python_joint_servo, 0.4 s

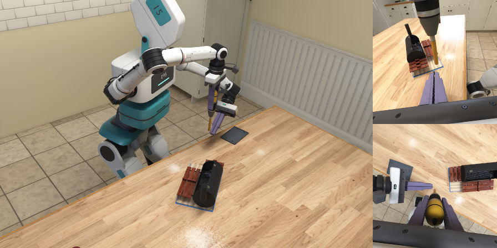R joints 136 9 -113 83 -43 85 62, 424 -15 293, 0 -1 -100, 0 -100 1, 36. L joints 50 44 -52 108 -79 61 -44, 432 14 123, 0 -83 -56, -100 0 0, 2. Torso joints 279. Base. Camera 935 -1310 1094, -37 75 -55, 88 48 6
right.servo_j([2.376, 0.160, -1.976, 1.448, -0.756, 1.489, 1.081])
right.gripper.move(0.036)
left.servo_j([0.867, 0.768, -0.912, 1.892, -1.379, 1.065, -0.761])
left.gripper.move(0.002)
torso.move(0.279)
base.move(0.000, 0.000, 0.000)

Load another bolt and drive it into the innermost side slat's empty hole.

right.servo_j([2.371, 0.146, -1.975, 1.431, -0.756, 1.491, 1.080])
right.gripper.move(0.026)
left.servo_j([0.860, 0.771, -0.909, 1.895, -1.379, 1.056, -0.763])
left.gripper.move(0.000)
